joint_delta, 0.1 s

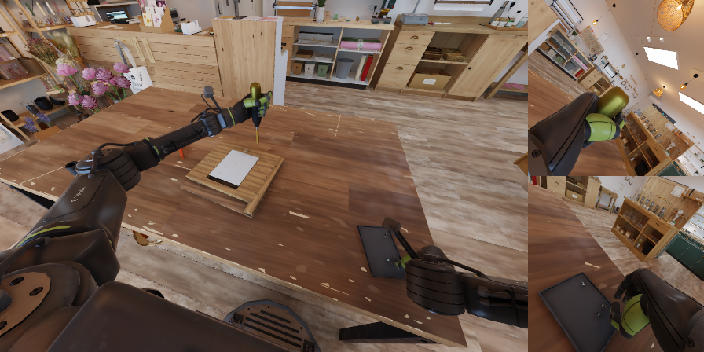R joints 92 60 -125 143 28 -102 150, 361 -290 35, 25 1 -97, 56 -82 14, 0, tips 17 37 106, 18 58 108, 6 43 74, -10 40 66, -21 39 60. L joints 71 45 -75 68 13 31 151, 659 157 271, 7 -99 8, -98 -8 -17, 0, tips 36 -65 102, 20 -35 72, 6 -34 72, -9 -29 68, -21 -28 67. Torso joints 325. Base. Head 17 47. Camera 99 23 534, 65 20 -73, 29 -96 0

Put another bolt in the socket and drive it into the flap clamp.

R483492489499491476511500t500500500i500500500m500500500r500500500l500500500 L506502495502497497505501t497494497i502492482m501489483r499485486l500489480 B500500500 E500500
